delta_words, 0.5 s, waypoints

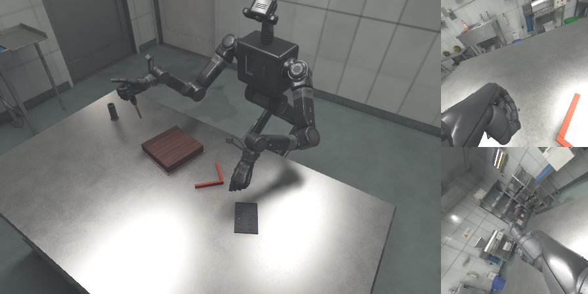R -425 722 1113, -18 2 -98, -97 14 18, 0, tips 65 95 79, 22 48 76, 5 45 74, -11 43 73, -29 47 75. L 53 983 811, -25 96 10, 29 -2 96, 0, tips 17 -40 106, 19 -52 108, 7 -45 64, -10 -42 57, -21 -41 52. Base. Camera 1059, 0 68 73, 100 -1 0

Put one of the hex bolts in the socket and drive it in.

R right 10 up 18 near 54 tipaway 1 cw 2 tipright 10t500500500i500500497m500501496r500501498l500500499 L left 149 up 23 away 123 tipaway 15 tipleft 24 open 1t501497499i501504498m500500500r500501501l500500500 B500500500
